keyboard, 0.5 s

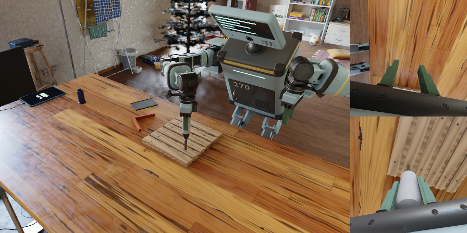R 54 649 978, 0 100 0, 15 0 99, 37. L 443 551 880, 0 100 1, -63 1 -77, 41. Base. Camera 818, 0 53 85, 100 -1 0

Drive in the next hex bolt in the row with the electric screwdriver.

R> f1 x10
